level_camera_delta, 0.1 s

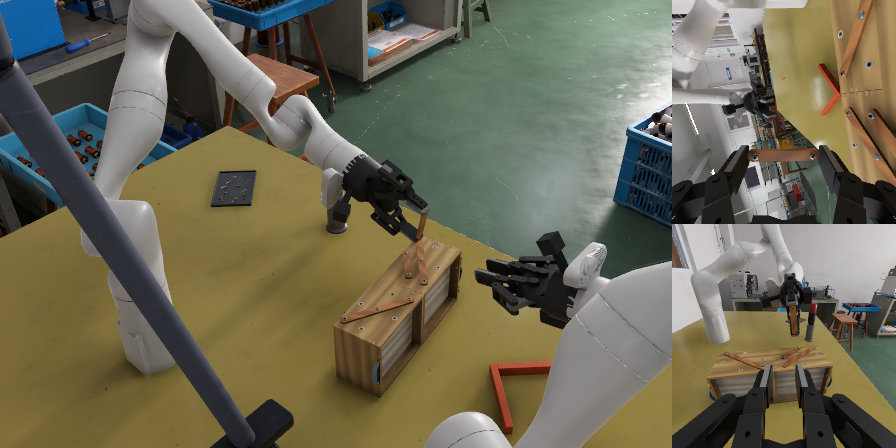R 218 720 829, -72 20 67, 68 -1 73, 26. L 107 710 961, 69 27 -67, -9 95 29, 73. Camera 945, -2 60 80, 100 4 0

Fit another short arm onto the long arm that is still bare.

R535512460491499490500 L505507504517502506494
